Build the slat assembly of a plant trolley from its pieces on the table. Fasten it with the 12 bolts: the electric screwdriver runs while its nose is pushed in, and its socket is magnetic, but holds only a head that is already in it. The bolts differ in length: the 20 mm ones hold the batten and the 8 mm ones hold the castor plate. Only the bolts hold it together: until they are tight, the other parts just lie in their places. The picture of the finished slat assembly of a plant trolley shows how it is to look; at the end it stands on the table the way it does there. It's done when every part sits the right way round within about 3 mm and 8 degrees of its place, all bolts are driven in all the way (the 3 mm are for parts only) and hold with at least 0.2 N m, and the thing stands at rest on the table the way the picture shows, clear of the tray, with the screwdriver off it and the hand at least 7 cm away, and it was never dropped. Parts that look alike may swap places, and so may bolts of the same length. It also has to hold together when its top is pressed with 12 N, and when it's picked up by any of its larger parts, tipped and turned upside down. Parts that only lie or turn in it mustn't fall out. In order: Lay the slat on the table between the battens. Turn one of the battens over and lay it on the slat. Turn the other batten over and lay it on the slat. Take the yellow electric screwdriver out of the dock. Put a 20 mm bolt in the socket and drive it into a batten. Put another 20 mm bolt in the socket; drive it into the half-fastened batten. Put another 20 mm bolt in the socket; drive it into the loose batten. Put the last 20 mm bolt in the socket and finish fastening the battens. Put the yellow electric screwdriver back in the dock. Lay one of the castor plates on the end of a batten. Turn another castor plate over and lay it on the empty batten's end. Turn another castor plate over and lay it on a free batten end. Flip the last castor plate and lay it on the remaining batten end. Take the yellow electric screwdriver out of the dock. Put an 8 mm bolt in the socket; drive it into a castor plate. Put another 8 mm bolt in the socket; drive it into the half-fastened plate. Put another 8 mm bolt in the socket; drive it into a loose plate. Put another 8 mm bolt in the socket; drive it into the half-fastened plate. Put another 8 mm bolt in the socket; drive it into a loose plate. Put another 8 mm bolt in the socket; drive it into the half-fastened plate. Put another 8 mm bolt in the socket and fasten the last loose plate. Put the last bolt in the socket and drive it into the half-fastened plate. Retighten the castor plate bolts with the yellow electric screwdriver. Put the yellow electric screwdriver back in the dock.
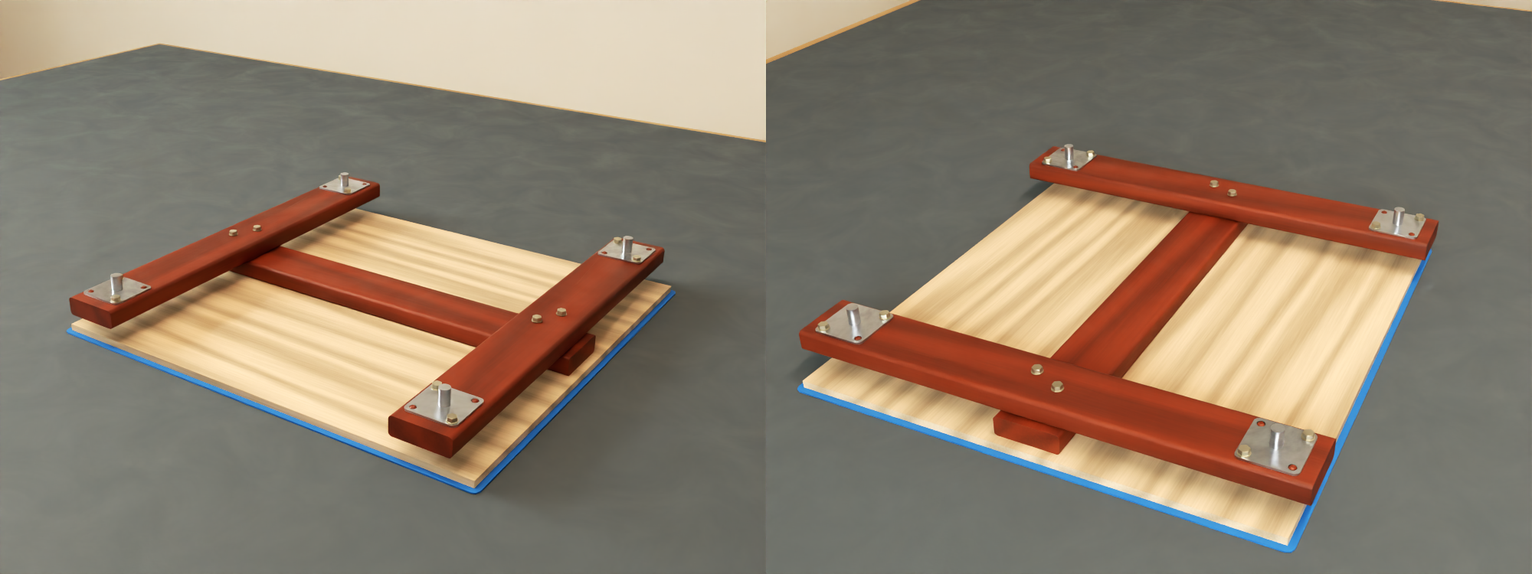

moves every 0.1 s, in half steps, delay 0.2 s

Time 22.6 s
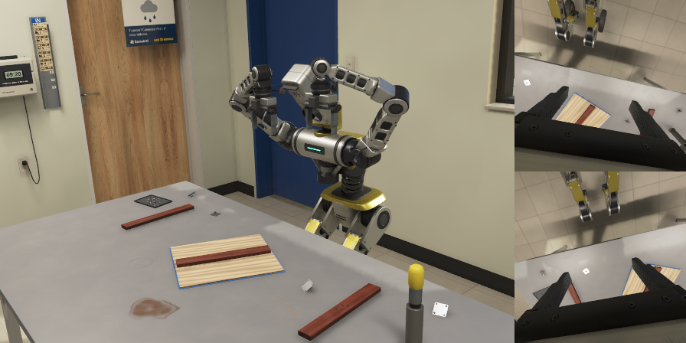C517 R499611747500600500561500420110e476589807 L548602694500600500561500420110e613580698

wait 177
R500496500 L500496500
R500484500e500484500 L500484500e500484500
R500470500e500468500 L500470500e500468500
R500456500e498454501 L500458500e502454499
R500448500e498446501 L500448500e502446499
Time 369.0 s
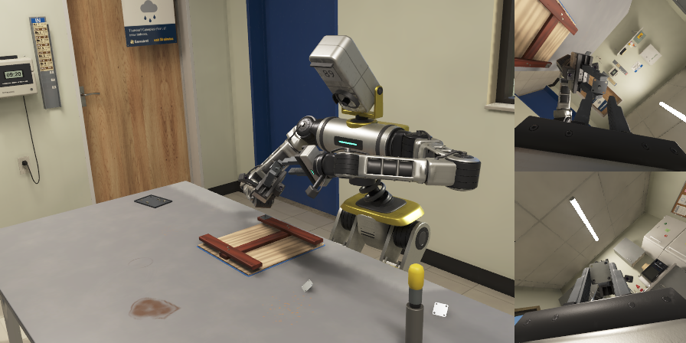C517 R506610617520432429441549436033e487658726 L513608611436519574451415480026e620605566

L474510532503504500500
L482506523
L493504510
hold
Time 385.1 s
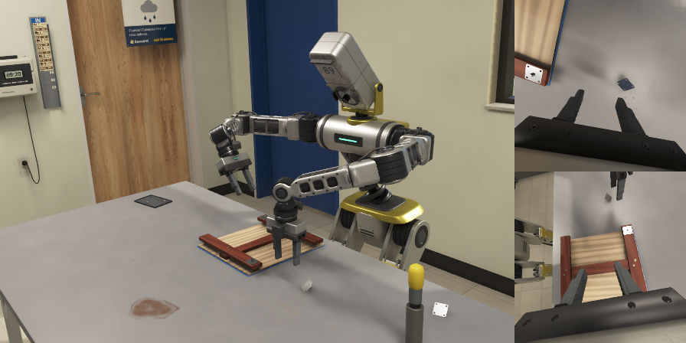C517 R481646668537582457425500434050e478606762 L512675594500600500566500425058e579601575

L519528486499532498500
R500500500 L503522498
hold
hold
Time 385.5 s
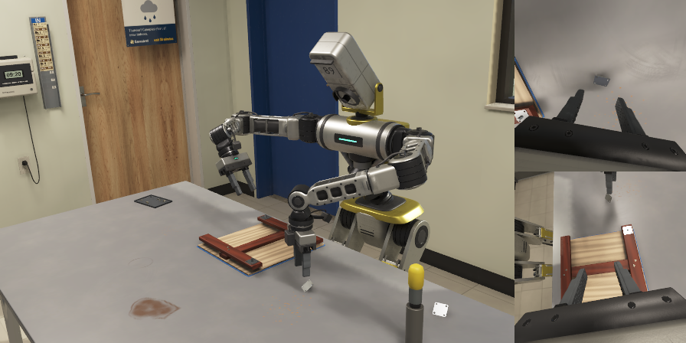C517 R481646668537582457425500434050e478606762 L520679587500600500524500403058e587604571

hold
L500500500
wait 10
L503504500500500500495
L508514504
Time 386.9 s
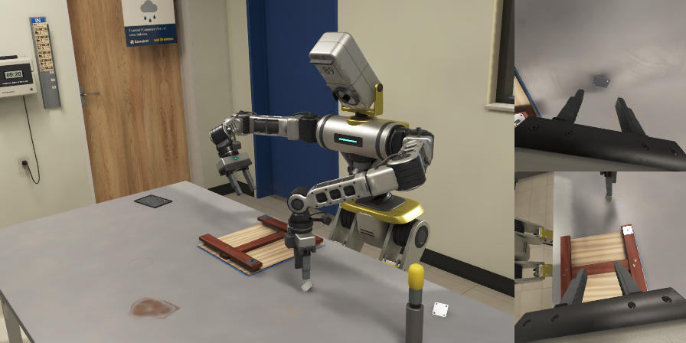C517 R481646668537582457425500434050e478606762 L520681587500600500523500403058e587604571

L514526505502500499492
L518538504
L517542503
L510538503
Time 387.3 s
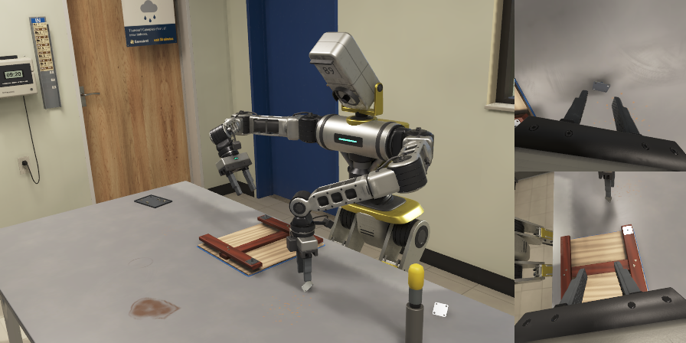C517 R481646668537582457425500434050e478606762 L522684588501600500523500403045e588606571

L503532500
L500526500
L500520500
hold
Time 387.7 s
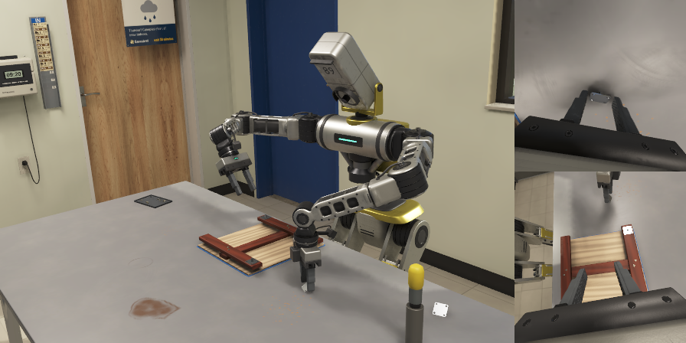C517 R481646668537582457425500434050e478606762 L524692588501600500524500403045e588610571

hold
L500500500500500503460
L500500500501500502460
L500500500500500500460
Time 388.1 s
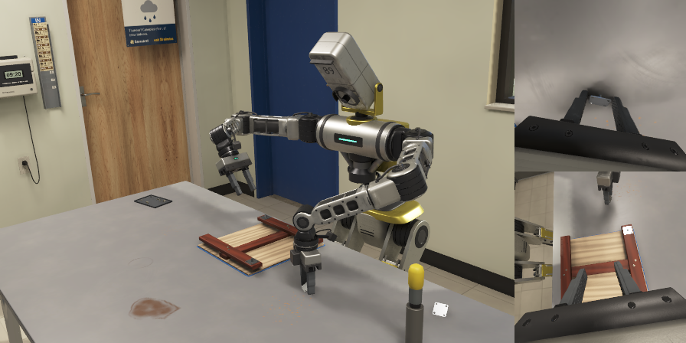C517 R481646668537582457425500434050e478606762 L524694588500600500523500403045e588611571

L500500500500500500490
L500500500500500500490
L500500500500500500490
hold
hold
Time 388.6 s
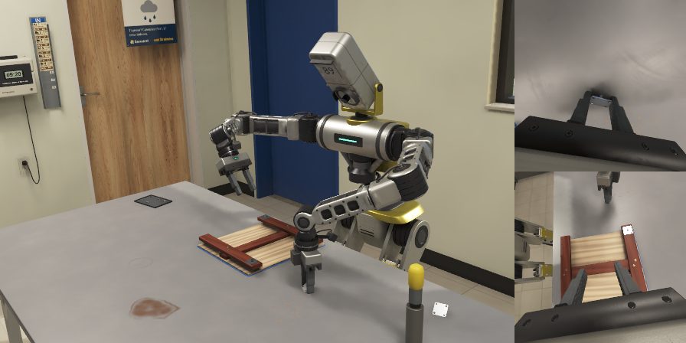C517 R481645668537582457425500434050e478606762 L524694588500600500523501403033e588611571

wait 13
R502496496500504497500 L500492500e497488500
R505488486499508491497 L500480500
R513472471498518480507 L498464501500498500500
R522454452495526466497 L498450501501496502500
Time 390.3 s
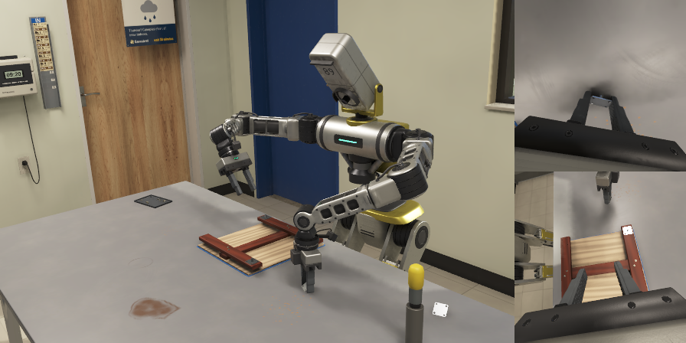C517 R482645667538581456423501436049e478606761 L523693588500600500523500403033e588610571

R527446438496532454500 L497446507504490505500
R528440430497536448494 L495444514507482510500
R529434427497534445500 L489438523513468515500
R530432426498532442497e484494465 L483428527522452524500
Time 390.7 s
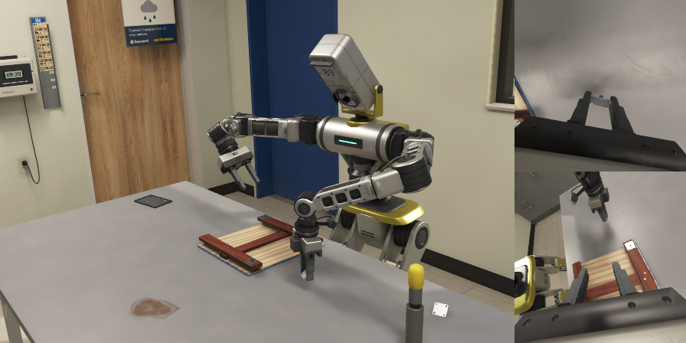C517 R486635656549568446415522452041e475607757 L523683589497600502529503404033e590605570

R530434426500528438500 L477420534528442529500
R530436429501526437497 L477418539533438528500
R526442434504522440500 L474418539538438525500
R523444439503518443500 L470414537542440524500
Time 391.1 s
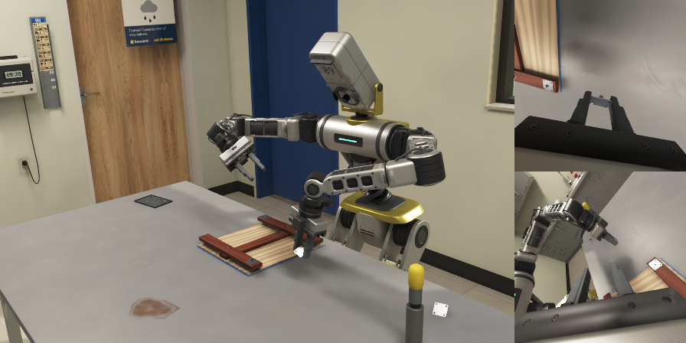C517 R493621641560545433424557470035e472606749 L519667595477596514558525423033e599601568

R519454451501512454500 L471414536546444523500
R514470468500506470500 L474414536550446521500
R507484483501504484500 L475414538555448517500
R503494493 L474414539558450515500e524494500
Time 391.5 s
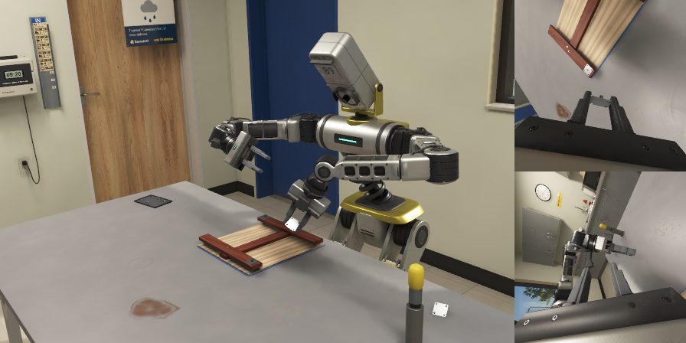C517 R497610629564523427447582480035e469608741 L513649603452584527576555466033e607599566

L474414539561454515500
L477414539564458513500
L478414538565462512500
L479416535566468509500e506492501
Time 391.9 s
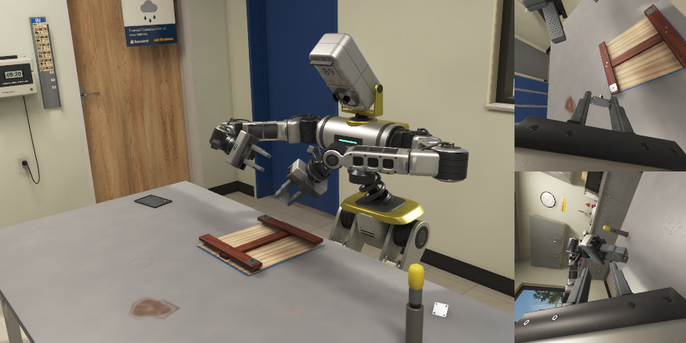C517 R498609627564521426451585481035e469609739 L508630611432563538572566520033e613599566

L481428529555476507500
L487450519538484505500
L493474510522492504500
L498488504
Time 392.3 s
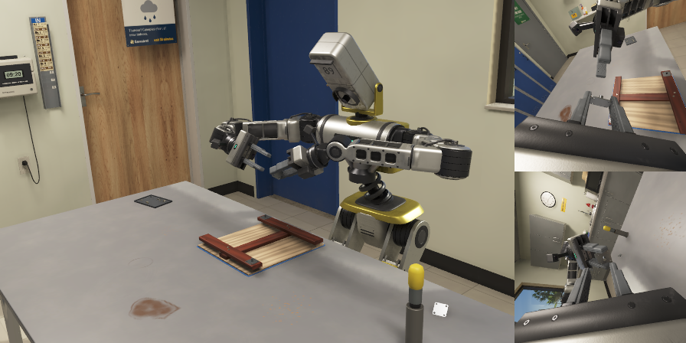C517 R498609628564521426451585481035e469608739 L504615618421543544562554557033e614597566

hold
hold
hold
hold
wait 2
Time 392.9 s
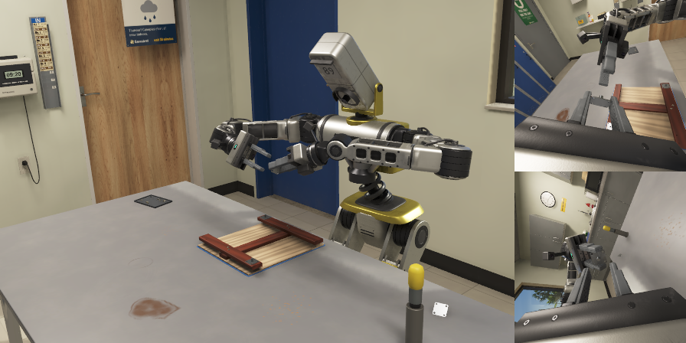C517 R498609628564521426451585481035e469608739 L503612619419537546559549565033e614597566

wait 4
R503500498499500498495
R510502493
R517504485497502500487
R524506475497504500500
R528508470496504498496
R524508472
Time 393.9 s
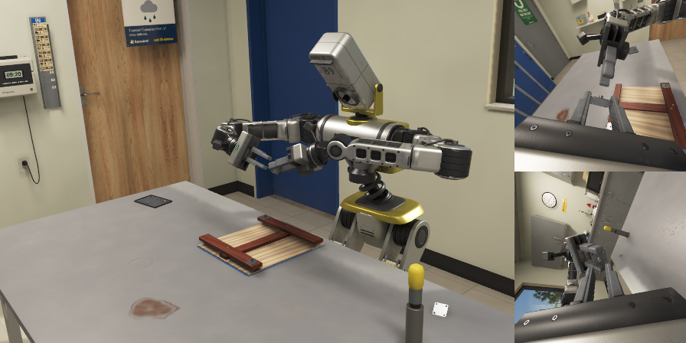C517 R500609626564519426451585480020e469609738 L503612619419537546559549565033e614597566

R518506477
R514504482
R511502487
R504502495
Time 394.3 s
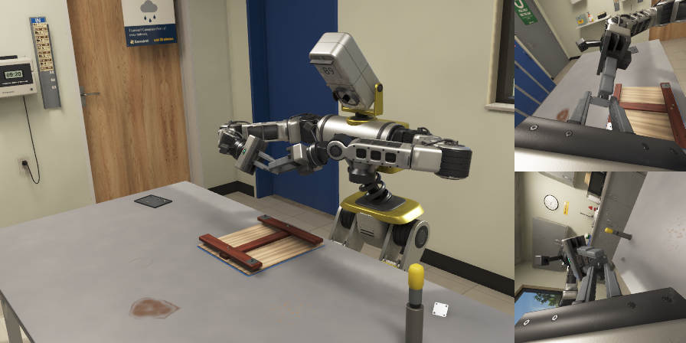C517 R504611621563517424452585479016e468610733 L503612619419537546559549565033e614597566

hold
hold
R500500500500500500484
hold
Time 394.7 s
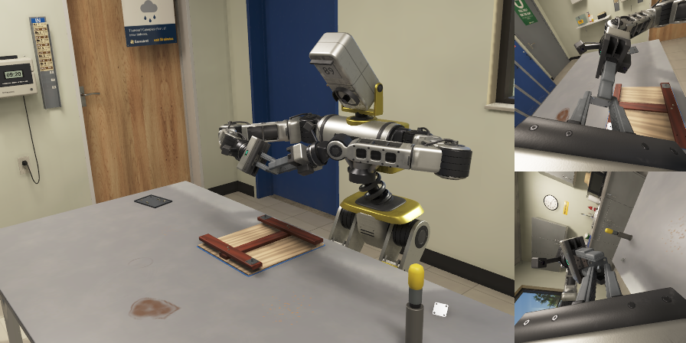C517 R506611619563518424451585479016e468610732 L503612619419537546559549564033e614597566

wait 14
L500500500500500500517
hold
hold
hold
hold
